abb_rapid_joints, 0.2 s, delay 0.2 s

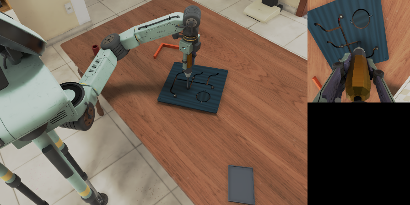R joints -40 93 70 85 -89 -115 29, 776 10 192, -3 9 -100, -96 -28 0, 33. Torso joints 621. Base. Camera 178 -699 1014, 31 57 -76, 80 -58 -11
MoveAbsJ [-39.9,93.0,69.8,84.8,-88.7,-115.0,29.0], vmax, fine, tool0;
g_MoveTo 32.9;
Set_torso [620.8];
Set_base [0.0,0.0,0.0];

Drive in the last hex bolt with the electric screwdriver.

MoveAbsJ [-39.7,93.2,69.9,84.5,-88.7,-115.4,29.1], vmax, fine, tool0;
g_MoveTo 0.0;
